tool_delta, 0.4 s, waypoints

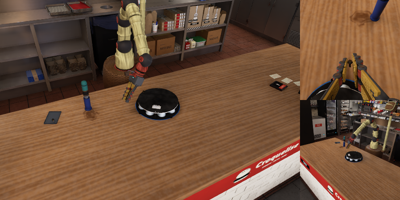R -117 889 1168, -40 89 -22, -48 0 88, 13. Base. Camera 988, 2 61 79, 100 -3 0

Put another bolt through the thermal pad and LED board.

R359474422500538500487 B500500500
